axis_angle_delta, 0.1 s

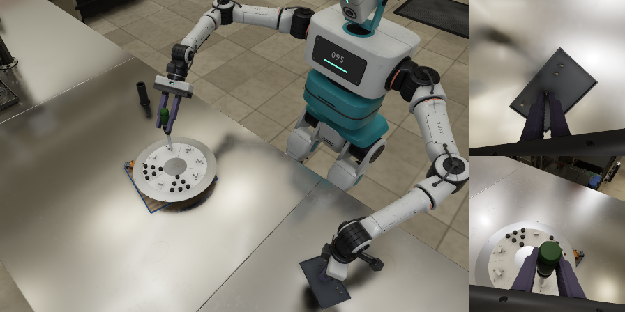R 661 -293 190, 62 35 -71, 49 -87 0, 30. L 554 396 17, 3 -7 -100, 88 48 0, 10. Base. Camera 1028 515 1025, -43 -49 -76, -77 64 1

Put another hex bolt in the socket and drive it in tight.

right position: 0.0 -0.1 -0.1; rotation: 0.58 -0.28 -0.76 0.1; gripper: 0.0
left position: 0.0 0.0 -0.2; gripper: 0.0
base: 0.0 0.0 0.0
